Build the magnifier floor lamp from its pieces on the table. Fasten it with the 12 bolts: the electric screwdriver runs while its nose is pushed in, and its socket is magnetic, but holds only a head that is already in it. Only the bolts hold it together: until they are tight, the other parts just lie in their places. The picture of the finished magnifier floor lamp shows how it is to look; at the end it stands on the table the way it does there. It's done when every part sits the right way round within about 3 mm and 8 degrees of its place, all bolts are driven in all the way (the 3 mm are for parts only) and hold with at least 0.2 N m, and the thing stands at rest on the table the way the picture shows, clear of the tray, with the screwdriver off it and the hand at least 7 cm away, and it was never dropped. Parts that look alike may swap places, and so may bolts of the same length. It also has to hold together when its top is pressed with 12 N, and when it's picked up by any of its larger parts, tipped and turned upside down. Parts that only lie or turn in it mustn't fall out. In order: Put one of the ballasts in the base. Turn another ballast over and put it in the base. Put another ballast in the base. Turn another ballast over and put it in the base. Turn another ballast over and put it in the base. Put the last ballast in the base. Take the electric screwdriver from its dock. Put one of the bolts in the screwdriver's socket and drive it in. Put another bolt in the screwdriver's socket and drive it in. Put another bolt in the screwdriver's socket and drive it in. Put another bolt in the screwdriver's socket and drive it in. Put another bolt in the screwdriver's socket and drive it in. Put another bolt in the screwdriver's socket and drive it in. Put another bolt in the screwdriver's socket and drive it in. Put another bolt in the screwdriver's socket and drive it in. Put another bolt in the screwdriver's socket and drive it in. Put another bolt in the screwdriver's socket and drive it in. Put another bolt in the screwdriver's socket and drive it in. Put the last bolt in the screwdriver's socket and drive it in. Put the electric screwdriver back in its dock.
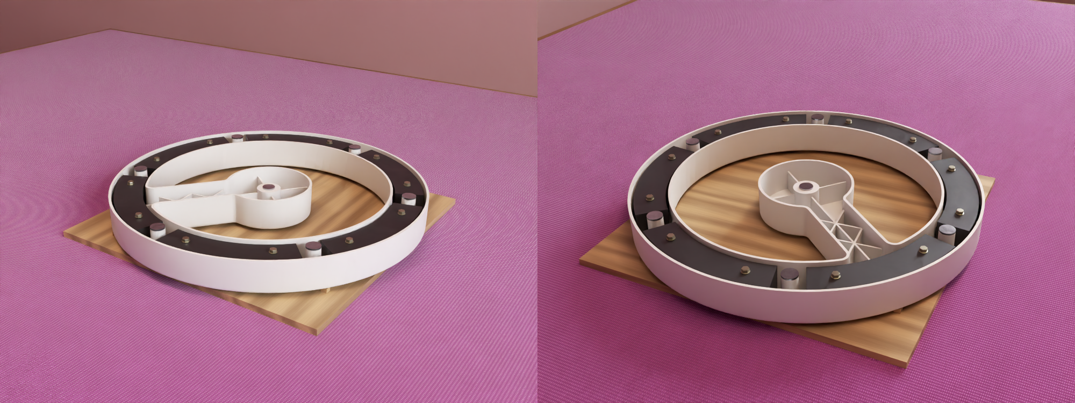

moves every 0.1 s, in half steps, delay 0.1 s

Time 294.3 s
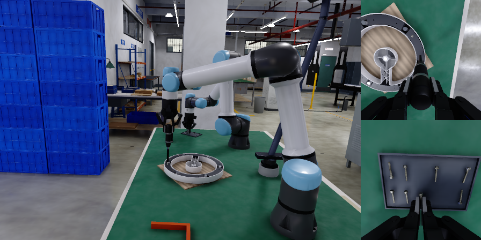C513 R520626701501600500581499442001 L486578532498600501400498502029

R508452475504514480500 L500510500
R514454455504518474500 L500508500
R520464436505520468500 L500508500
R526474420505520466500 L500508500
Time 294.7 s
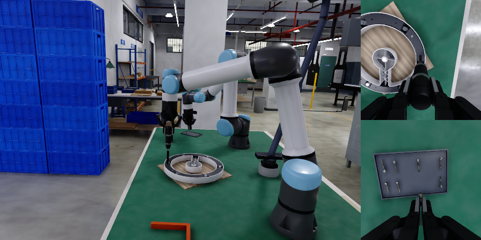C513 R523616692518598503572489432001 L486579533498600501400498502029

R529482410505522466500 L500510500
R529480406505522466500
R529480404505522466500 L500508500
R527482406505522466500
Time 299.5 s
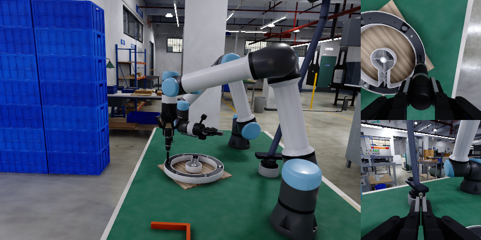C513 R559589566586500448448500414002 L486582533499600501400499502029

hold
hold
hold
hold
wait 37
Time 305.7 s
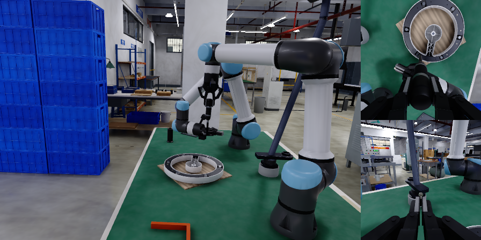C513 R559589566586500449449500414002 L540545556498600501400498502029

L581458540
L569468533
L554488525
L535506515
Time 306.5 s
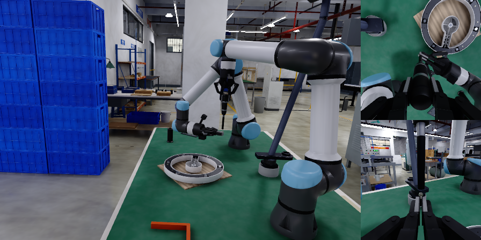C513 R559589566586500448448500414002 L560540565499600501400499502029

hold
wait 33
L502500500
L502502498
L502506498
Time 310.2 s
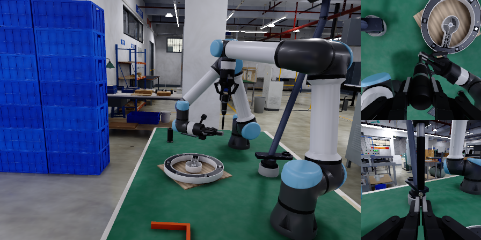C513 R559589566586500448448500414002 L561541565499600501400499502029

L502508498
L502508500
L500508500
L500510500
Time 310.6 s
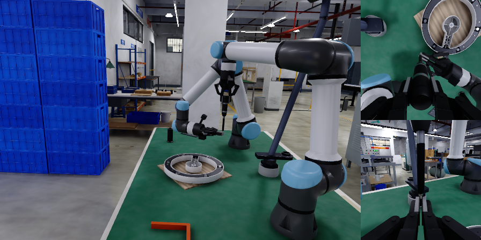C513 R559589566586500448448500414002 L561542565499600501400499502029

R500498500 L500510500
L500510500
L500514500
hold
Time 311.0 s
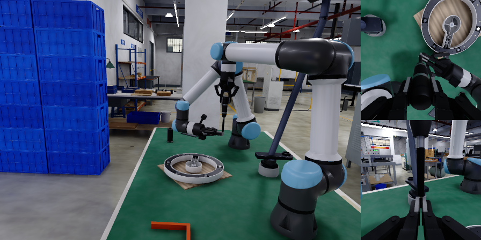C513 R559589566586500448448499414002 L561544565498600501400498502029

hold
hold
L500502500
L500498500
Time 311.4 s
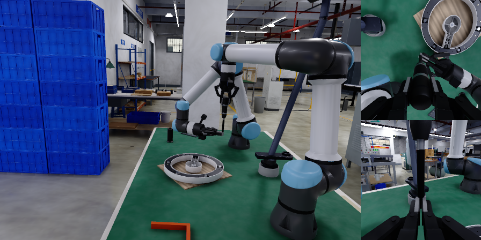C513 R559589566586501448448499414003 L561544565498600501400498502029

L500496500
hold
hold
hold
hold
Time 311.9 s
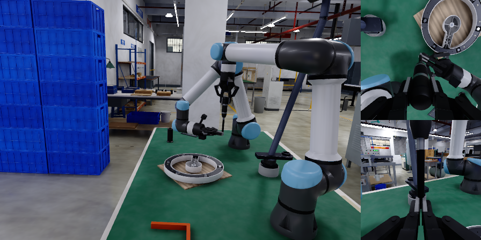C513 R559589566586500448448499414002 L561544565498600501400498502029

hold
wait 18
R500500500500500500514
R500500500500500500503
hold
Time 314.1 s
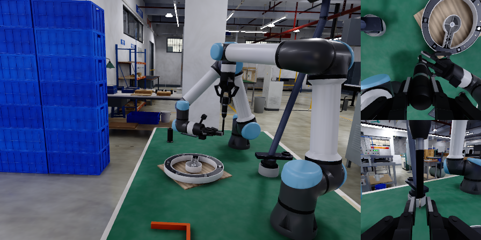C513 R559589566586500448448499414019 L561544565499600501400499502029

R493502505 L502498498
R487502513500498502500 L502498496
R479506530497494510500 L499498486
R473508552496488518500 L492498475
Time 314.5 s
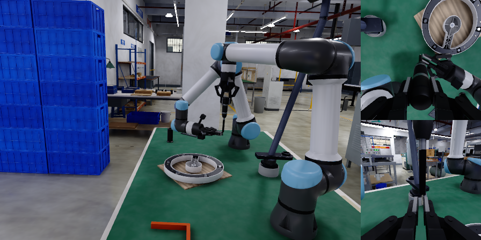C513 R556590569587502450450497413008 L561544564499600501400499502029

R473512576496482526500 L478504458
R477514592493478531500 L459512444
R478518600493476533500 L442520432
R480520603495474536500 L433526425
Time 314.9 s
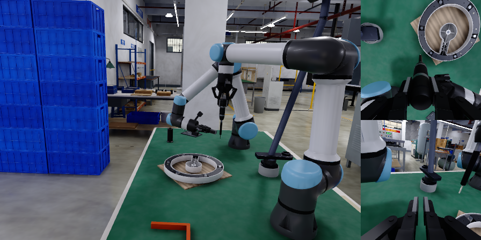C513 R551593588590519462464484408008 L553547552499600501400499502029

R482524607494472538500 L427528423
R484524607492472537500 L427528427
R483524609492472537500 L427530427
R479524611494472538500 L427532429
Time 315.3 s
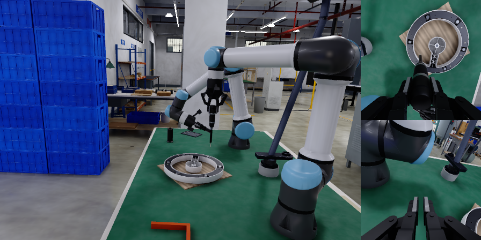C513 R547598611588542476488472405008 L537554536499600501400499502029

R480522605496472538500 L427530429
R482522603494472538500 L425528426
R482522603494470538500 L425528424
R482524607494472538500 L429530425
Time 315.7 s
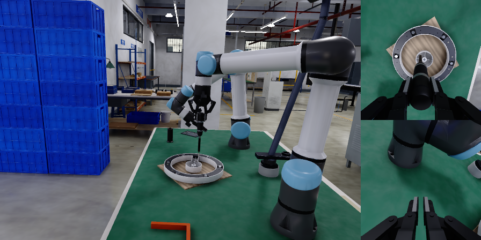C513 R543603634577563489514467407008 L521561520499600501400499502029

R482524607494472538500 L430532431
R481524609496472540500 L434536437
R480524609496472540500 L446538451
R478522608494472538500 L467536467
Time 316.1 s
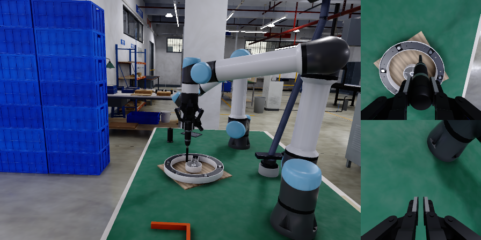C513 R539608657557582498540470413008 L507568506499600501400499502029

R474522608494472538500 L484530482
R474524606496474538500 L492522495
R478524602496474538500
R480522603496474540500 L500502500
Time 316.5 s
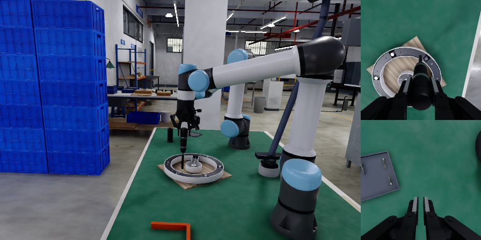C513 R533613681534594501562479424008 L505574504498600501400498502029

R482522601496474540500
R485526595494474538500
R485528575497478532500
R489528551498482526500
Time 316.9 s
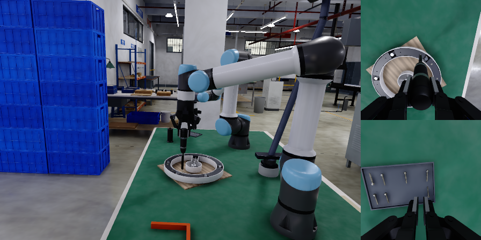C513 R530619700509600500578493437008 L505574504498600501400498502029

R493526529498488518500
R497520512501494510500
hold
R500502500
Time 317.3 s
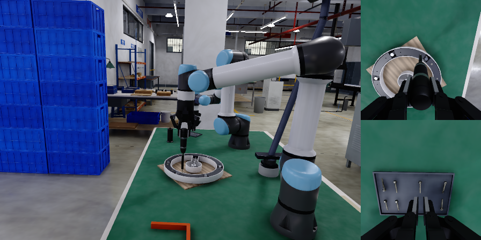C513 R529623704500600500581500442008 L505574504498600501400498502029

hold
hold
hold
hold
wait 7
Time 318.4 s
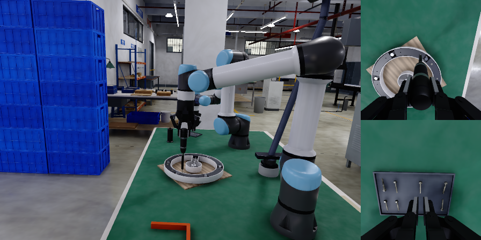C513 R529623704500600500581500442008 L505574504498600501400498502029

hold
hold
hold
hold
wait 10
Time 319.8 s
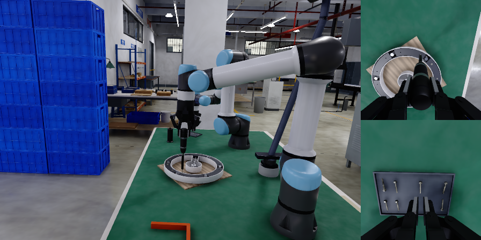C513 R529623704500600500581500442008 L505574504498600501400498502029

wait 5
R500502502 L502500502
R502506502498500502500 L504500502
R502508504 L504502502
R504508504 L504504502
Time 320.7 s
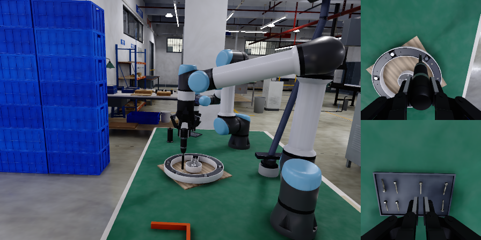C513 R529623704499600499581500442008 L505574504498600501400498502029

R504510504500502500500 L504506502
R504510504 L502506502
R504510504 L500506500
R503510506 L500506500
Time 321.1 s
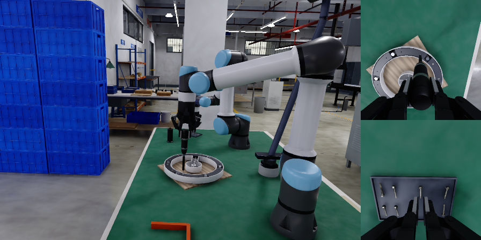C513 R530625705499600499581500441008 L506575505498600501400498502029

R502510504 L500504500
R502510502 L500502500
R500510500
R500508500
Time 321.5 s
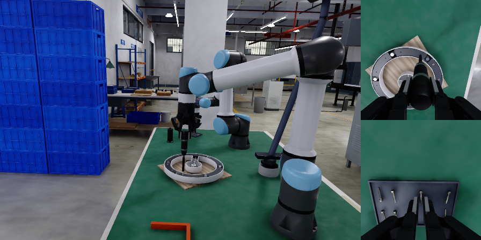C513 R531628706499600499581500441008 L506577505498600501400498502029

R500506500
R500504500
hold
hold
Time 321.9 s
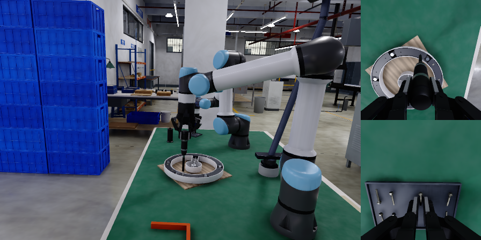C513 R530629706499600499581500441008 L506577505498600501400498502029

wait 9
R500500500500500500492
hold
hold
hold
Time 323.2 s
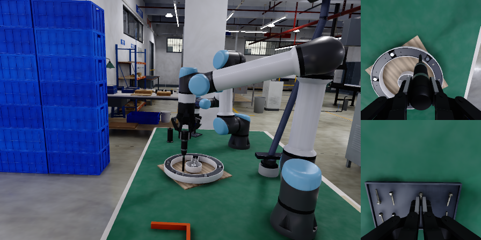C513 R530629706499600499581500441002 L506577505498600501400498502029

R500498500 L500500500
R500490500 L500502500
R502478500500502496500 L500504500
R503462494501506492500 L500506500
R504452484504510484500 L500508500
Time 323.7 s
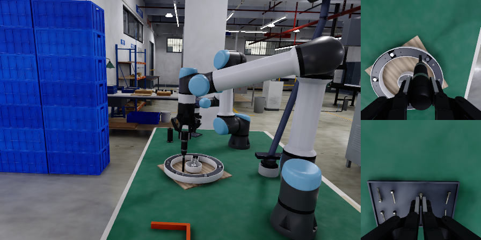C513 R531627706500600499580500441002 L506577505498600501400498502029

R507452465504514476500 L498508500
R514460443505518470500 L500508500
R517470423505522468500 L502504500
R521478412505522468500 L504502500
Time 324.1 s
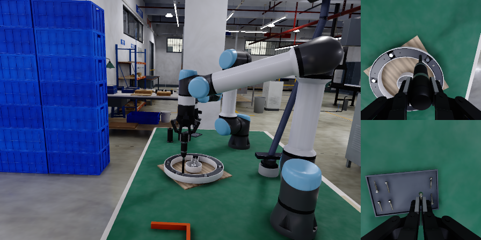C513 R533616697518598503571489431002 L506579505498600501400498502029

R521480404505522466500 L506502499
R521480404505522466500 L506502499
R522480402503522466500
R522482402503522466500 L500502500500500498500
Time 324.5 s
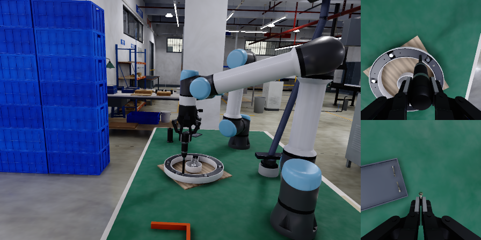C513 R537612676540591503555478420002 L507579505497600501400497502029

R520482401503522466500 L496504500
R519482403503522466500 L494508499
R522480402503524466500 L496510500
R522480402505524466500 L498510500
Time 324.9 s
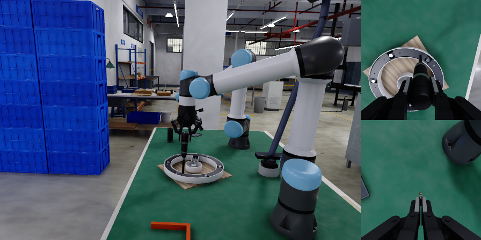C513 R541608658559581499538471412002 L506580505498600501400498502029

R522482402503524466500 L500508500
R520482401503524466500
R520480401503524466500 L500508500
R520480401503524466500
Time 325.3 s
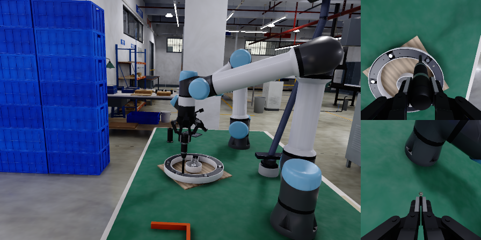C513 R546603634577563491513470406002 L506580505498600500400498502029

R520480401505524466500
R519482403505524466500 L500508500
R519482403503524466500
R518480399503526466500 L500510500
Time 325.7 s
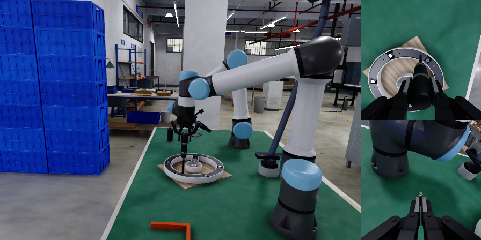C513 R550599616587547482494473404002 L506580505498600501400498502029

R518480399505526468500
R518480401505524468500
R517480403505524466500
R518480401505526466500
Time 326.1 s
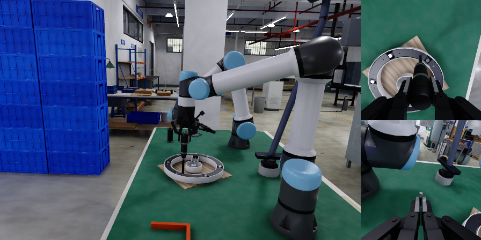C513 R554594592591524467471483406002 L506580505498600501400498502029

R518480401505526466500
R515482411505524470500
R513486427504520474500
R509492449502514482500
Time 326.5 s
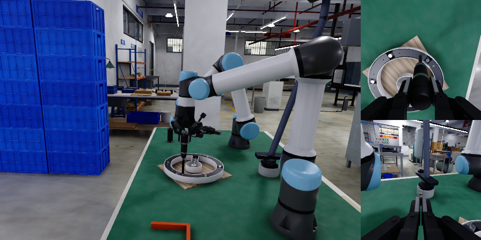C513 R558590572588506453454495412002 L506580505498600501400498502029

R503496468501510490500
R501498486501506494500
R500500496
hold
